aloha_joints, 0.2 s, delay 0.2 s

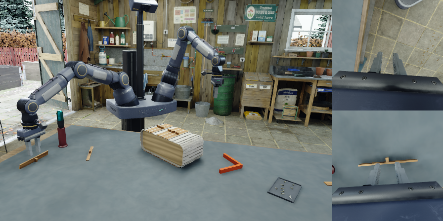R joints 59 56 -8 42 -2 64 -100, 342 -739 57, 1 0 -100, 62 -79 0, 34. L joints -31 26 -49 97 0 60 44, 452 298 254, 0 0 -100, -85 53 0, 24. Torso joints 533. Base. Camera 1524 -759 567, -81 52 -28, 53 85 3
[-0.533, 0.461, -0.855, 1.694, 0.008, 1.039, 0.766, 0.22, 1.025, 0.980, -0.144, 0.742, -0.042, 1.111, -1.739, 0.31, 0.533, 0.000, 0.000, 0.000]

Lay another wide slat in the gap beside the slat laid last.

[-0.536, 0.461, -0.856, 1.696, 0.006, 1.037, 0.769, 0.22, 1.007, 1.018, -0.146, 0.744, -0.046, 1.074, -1.714, 0.31, 0.534, 0.000, 0.000, 0.000]
